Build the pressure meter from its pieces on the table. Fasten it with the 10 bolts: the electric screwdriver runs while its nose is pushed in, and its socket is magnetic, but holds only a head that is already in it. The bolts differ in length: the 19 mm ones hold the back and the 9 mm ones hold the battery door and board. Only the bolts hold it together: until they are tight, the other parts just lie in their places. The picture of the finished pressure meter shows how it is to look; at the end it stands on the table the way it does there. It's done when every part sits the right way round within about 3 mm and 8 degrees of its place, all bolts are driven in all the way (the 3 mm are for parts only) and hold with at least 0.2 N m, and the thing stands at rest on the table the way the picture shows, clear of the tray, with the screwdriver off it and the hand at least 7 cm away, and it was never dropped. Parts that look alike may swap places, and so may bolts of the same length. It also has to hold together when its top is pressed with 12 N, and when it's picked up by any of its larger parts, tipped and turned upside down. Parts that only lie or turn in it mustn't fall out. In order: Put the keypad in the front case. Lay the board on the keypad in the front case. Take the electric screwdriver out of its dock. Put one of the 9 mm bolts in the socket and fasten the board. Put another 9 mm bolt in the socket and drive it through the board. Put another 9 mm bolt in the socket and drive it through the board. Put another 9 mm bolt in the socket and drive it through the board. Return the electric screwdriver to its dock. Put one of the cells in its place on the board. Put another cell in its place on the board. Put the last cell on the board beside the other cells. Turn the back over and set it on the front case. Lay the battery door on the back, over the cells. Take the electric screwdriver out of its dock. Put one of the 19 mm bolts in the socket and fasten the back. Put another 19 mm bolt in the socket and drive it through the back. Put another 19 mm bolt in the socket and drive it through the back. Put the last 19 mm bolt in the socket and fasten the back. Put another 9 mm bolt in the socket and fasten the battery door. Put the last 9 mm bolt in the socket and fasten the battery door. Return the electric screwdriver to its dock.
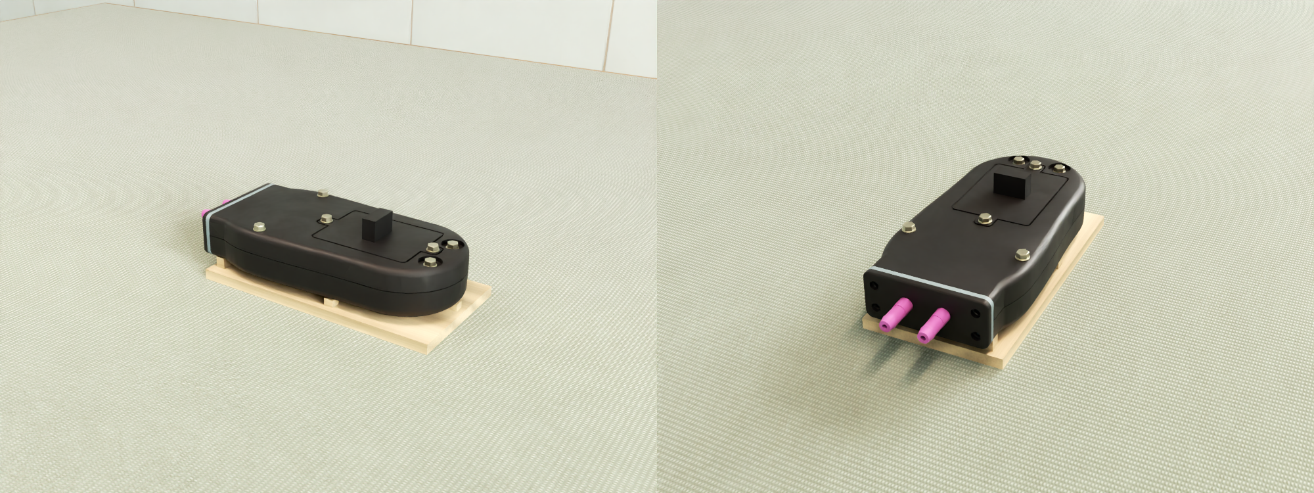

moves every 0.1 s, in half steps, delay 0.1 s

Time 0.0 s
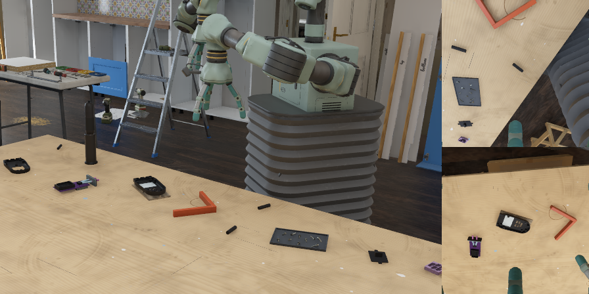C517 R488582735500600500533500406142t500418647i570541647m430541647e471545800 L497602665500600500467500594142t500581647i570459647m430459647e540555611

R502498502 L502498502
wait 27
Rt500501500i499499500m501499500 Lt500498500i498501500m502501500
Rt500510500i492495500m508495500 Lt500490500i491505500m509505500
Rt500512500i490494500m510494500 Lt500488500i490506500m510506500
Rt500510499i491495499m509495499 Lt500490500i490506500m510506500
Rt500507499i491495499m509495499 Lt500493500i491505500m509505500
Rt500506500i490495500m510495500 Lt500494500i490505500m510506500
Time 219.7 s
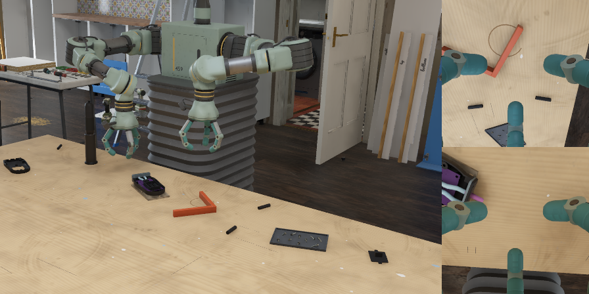C517 R422652715500600497453503588060t500462640i533519640m467519640e376574767 L489633676499600499519501598060t500538640i533481639m467481640e558560686

hold
hold
hold
hold
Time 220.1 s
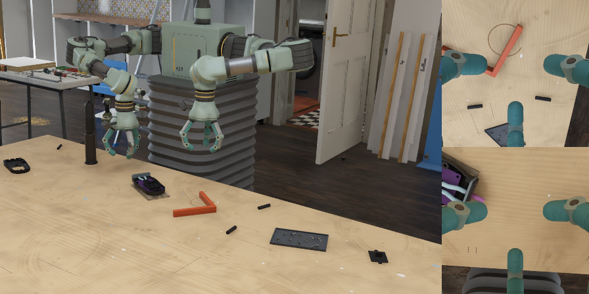C517 R422652715500600497453503588060t500462640i533519640m467519640e376574767 L489633676499600499519501598060t500538640i533481639m467481640e558560686

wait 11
R500494502t500499501i501501501m499501501
R498480502499502496500
R498460502496504493500t500499502i502502503m498501503
R496434503495508487500t500499502
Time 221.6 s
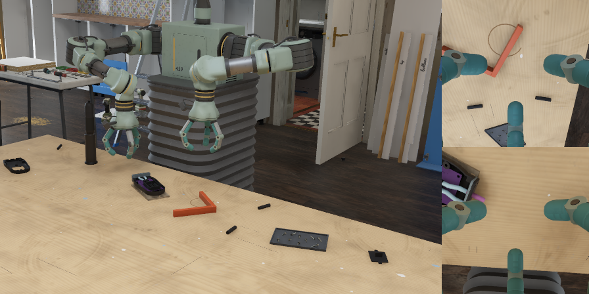C517 R422650715501600496453504588063t500461641i535520641m466520641e376573767 L489633676499600499519501598060t500538640i533481639m467481640e558560686

R496410503495510483500t500497504i502502504m497501504
R496388503493512477500t500497503i502501503m498501503
R497374505491514475500t500497503i502501503m498501503
R495362505491514473500t500497502i502501502m498501502
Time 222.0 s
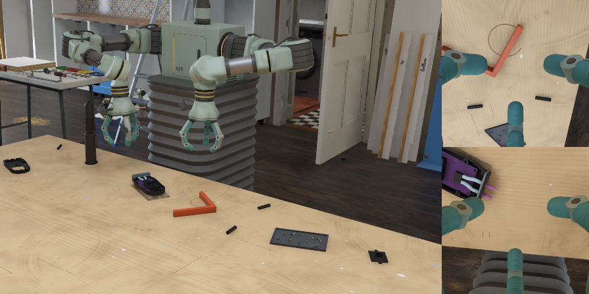C517 R422635715511599493459511591070t500457645i537522645m462521645e370567773 L489633676499600499519501598060t500538640i533481639m467481640e558560686

R495358507493516473500t500496501i503502501m497502501
R495356507492514471500t500496501
R497358507494514471500i503501500m498502500
R499360504494514471500t500497500i503501500m497502500
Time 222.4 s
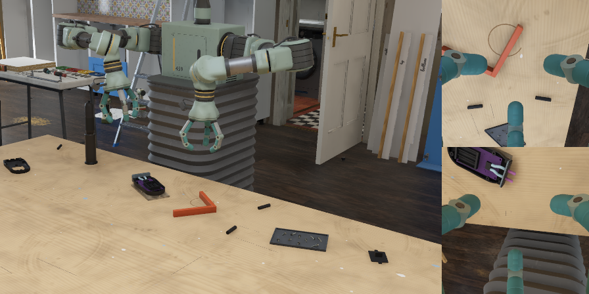C517 R422614715524596487469520593078t500453647i540524646m460523646e365560779 L489633676499600499519501598060t500538640i533481639m467481640e558560686

R498360502494514471500t500496500i504502500m496502500
R498362502496514470500t500496500m496502500
R497364507496514470500t500497500i503502500m497502500
R485370515496516468500t500496500i504502500m496502500
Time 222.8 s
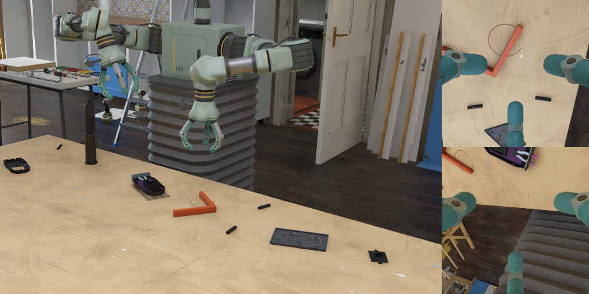C517 R422591715539590482481527594087t500448647i544526646m455526646e363553784 L489633676499600499519501598060t500538640i533481639m467481640e558560686

R469384529495516466500i504502500m497502500
R445418550495514466500t500496500i504502500m496502500
R420456571498514468500t500497500i503502500m497502500
R402484584498512468500t500496500i503502500m496502500
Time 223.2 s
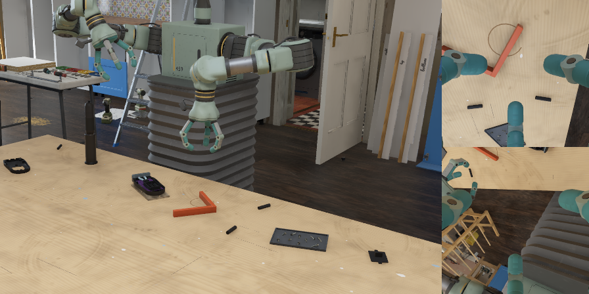C517 R416578720551583477492531595095t500444647i548528647m452528646e357553794 L489633676499600499519501598060t500538640i533481639m467481640e558560686

R396498592500512469500t500497500i503502500m497502500
R394502592500512469500t500496500i504502500m496502500
R394502592500510469500
R396500592500510469500t500496500i504502500m496502500
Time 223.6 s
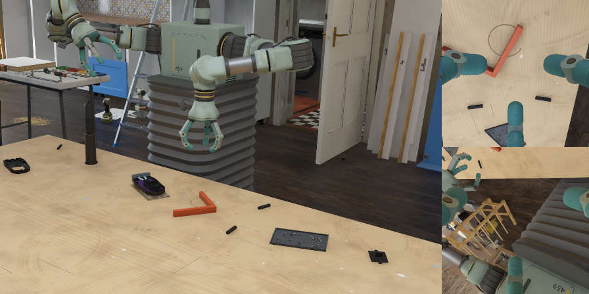C517 R400578734562574473504532595104t500440647i552530647m448530646e349561813 L488633676499600499519501598060t500538640i533481639m467481640e558560686

R396498592500510469500i502502500m498501500
R396496594500510469500t500496500i504502500m496502500
R394496594502510469500t500498500i502501500m498501500
R392498595502508467500t500496500i504502500m496503500
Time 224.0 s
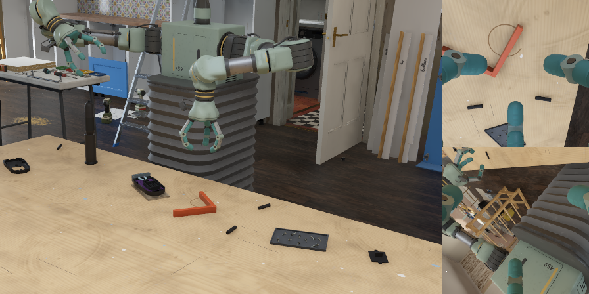C517 R384578747572563469514530594112t500436647i556532647m444532647e346567831 L489633676499600499519501598060t500538640i533481639m467481640e558560686

R392498595502508467500i502502500m498502500
R394500594502508467500t500495500i504503500m496503500
R399504589502508469500t500497500i502502500m498501500
R415532578504506467500t500496500i504502500m496502500
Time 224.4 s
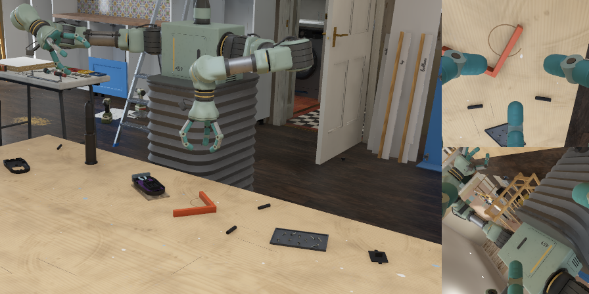C517 R366578763581548466524526594122t500431647i559535647m441535647e346570844 L488633676499600499519501598060t500538640i533481639m467481640e558560686

R436564559504506467500
R461600540505506464500
R482622522506504466500t500498500i502501500m498501500
R494634511504504467500t500499500
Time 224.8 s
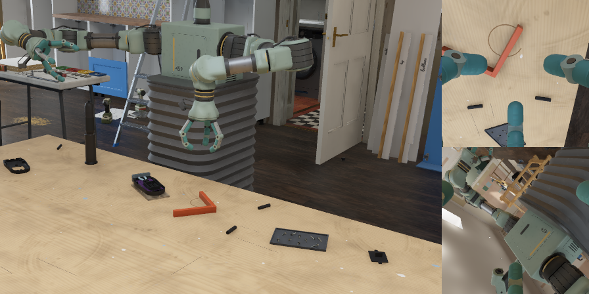C517 R359590769587535465530519593128t500428647i562536647m438536647e347577849 L488633676499600499519501598060t500538640i533481639m467481640e558560686

R499638506504504469500
R500638502504504469500
R500636500504504469500
R500638498504502469500
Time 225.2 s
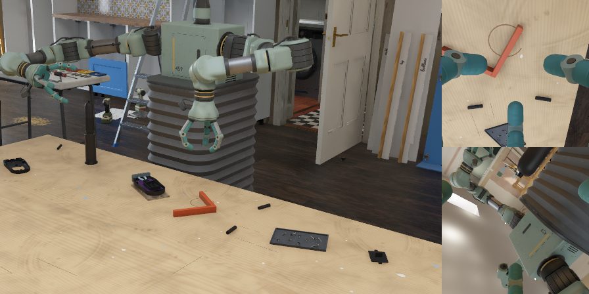C517 R359610769591520464535512593130t500427647i563537647m437537647e348587846 L488633676499600499519501598060t500538640i533481639m467481640e558560686

R500638498506502468500
R500628500504500471500
R502614502505500475500
R502588502502500479500
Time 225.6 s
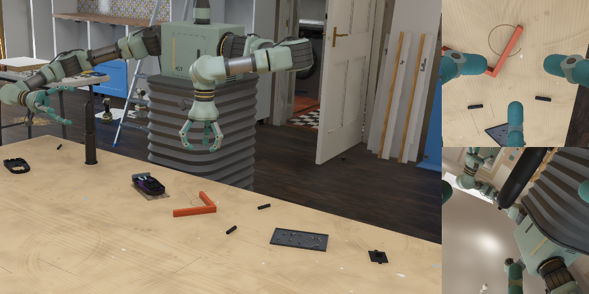C517 R358632769593504464536503593130t500427647i563537647m437537647e350600836 L488633676499600499519501598060t500538640i533481639m467481640e558560686

R504566501503502485500
R504538501
R504518501
hold
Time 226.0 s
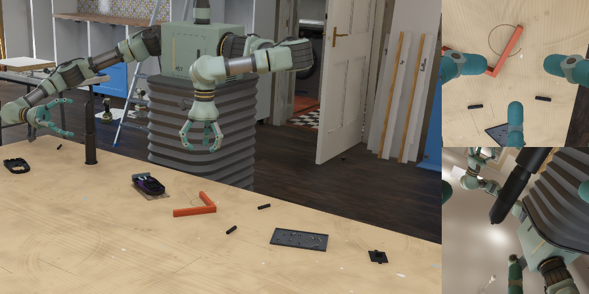C517 R358639769593500463537500593130t500427647i563537647m437537647e353606830 L488633676499600499519501598060t500538640i533481639m467481640e558560686

hold
hold
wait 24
R504498501
R516494497
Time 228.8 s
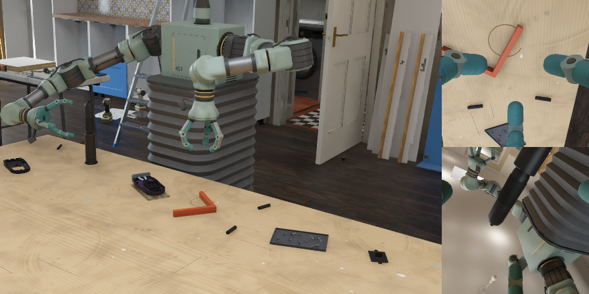C517 R358639769593500463537500593130t500427647i563537647m437537647e353606830 L488633676499600499519501598060t500538640i533481639m467481640e558560686

R533490490
R555484481500498500500e496494531
R572476474
R586474471
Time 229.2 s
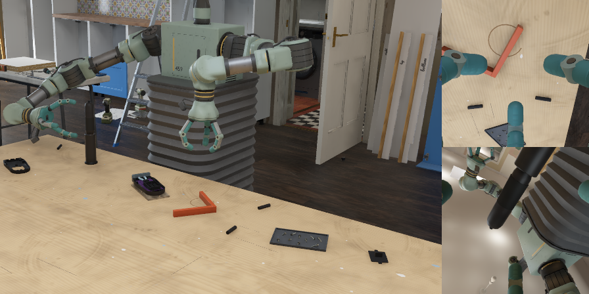C517 R364638766593500464536500593130t500427647i563537647m437537647e352605834 L488633676499600499519501598060t500538640i533481639m467481640e558560686

R592476470500500498500t500501500i499499500m501499500
R593480467
R592486468t500501500i499499500m501499500
R589490466t500504501i497498501m504498501
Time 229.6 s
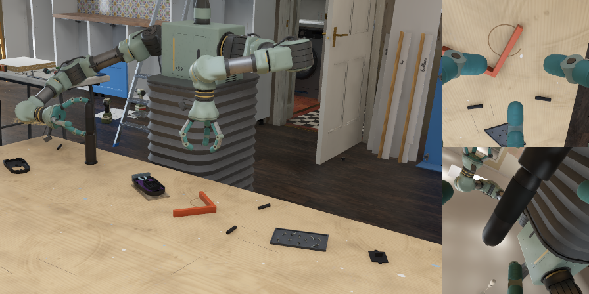C517 R378635761593500464536500593127t500428647i562536647m438536647e353606840 L488633676499600499519501598060t500538640i533481639m467481640e558560686

R589492466t500508501i491495502m509495502
R585494467t500512501i485492502m515492502
R580496470t500511501i485492502m515492502
R566498475t500494499i506504498m494504498
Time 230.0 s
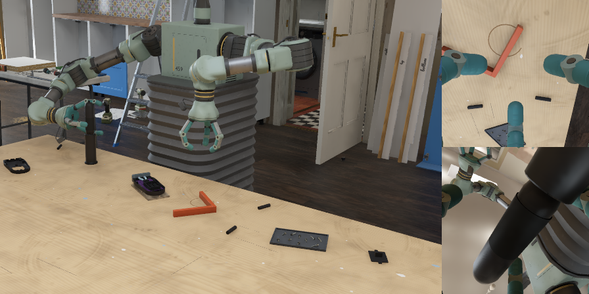C517 R393635755593499464536500593097t500441648i548528649m452528649e354608840 L488633676499600499519501598060t500538640i533481639m467481640e558560686

R551498482t500491499i511506498m489506498e502506489
R540496486
R535498489t500499499i503502499m496502499
R533498490
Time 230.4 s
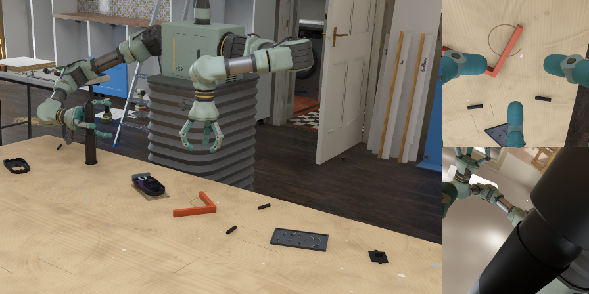C517 R398634753593499464536500593120t500431647i559534647m441534647e354609839 L488633676499600499519501598060t500538640i533481639m467481640e558560686

R533498491
R525498493
hold
hold
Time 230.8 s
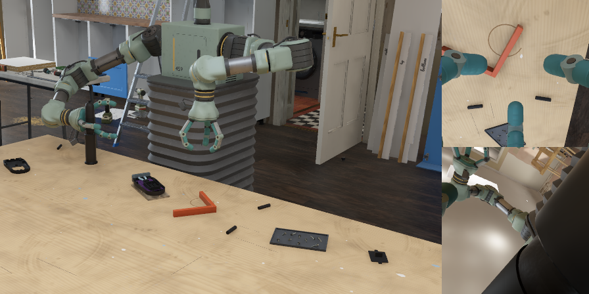C517 R402635752593499464536500593120t500432647i558534647m441534647e354610839 L488633676499600499519501598060t500538640i533481639m467481640e558560686

hold
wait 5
Rt500507503i498499501m503498501
Rt500530508i487494506m512493506
Rt500556505i467484508m529482509
